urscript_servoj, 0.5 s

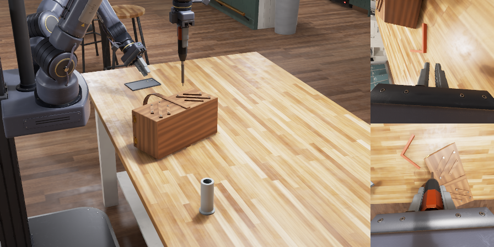R joints -20 35 -5 77 -17 75 19, 523 -124 1108, 0 0 -100, 4 -100 0, 32. L joints 37 44 14 114 58 25 -46, 464 189 894, 37 -65 -67, -47 49 -74, 11. Torso joints 579. Base. Camera -83 -1859 1673, 30 85 -44, 94 -34 -1
servoj([-0.3574, 0.6039, -0.0945, 1.3455, -0.2909, 1.3031, 0.3268]) # right
rq_move(182) # right
servoj([0.6450, 0.7601, 0.2516, 1.9820, 1.0138, 0.4400, -0.8021]) # left
rq_move(229) # left
set_torso([0.579])
set_base([0.000, 0.000, 0.0000])

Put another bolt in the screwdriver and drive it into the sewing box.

servoj([-0.3260, 0.6064, -0.1137, 1.3394, -0.2933, 1.2887, 0.3247]) # right
rq_move(253) # right
servoj([0.4673, 0.7535, 0.0438, 1.8164, 0.5462, 0.4482, -0.9959]) # left
set_base([0.000, 0.000, -0.0001])
